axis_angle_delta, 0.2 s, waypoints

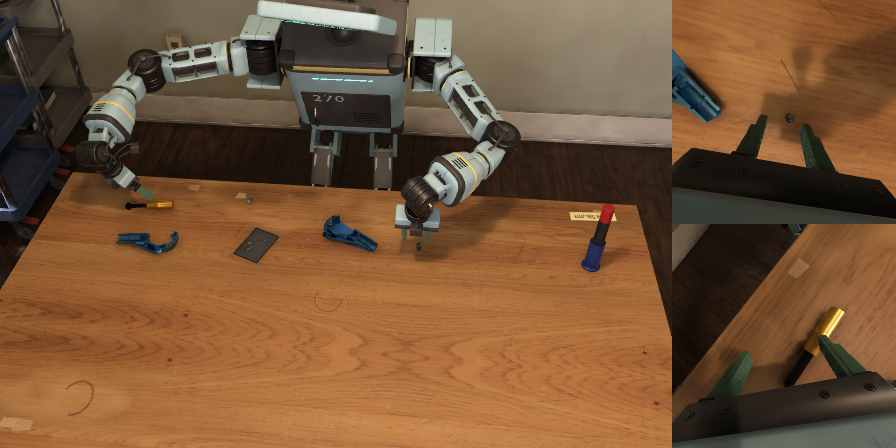R 384 -582 813, -36 31 -88, 65 76 1, 92. L 516 232 819, -28 -1 -96, 2 100 -2, 46. Base. Camera 1874 229 2157, -72 -11 -69, -12 99 -3

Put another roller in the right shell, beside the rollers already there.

right position: 0.0 0.0 0.0
left position: 0.8 0.8 -0.1; rotation: 0.76 0.43 0.49 2.1
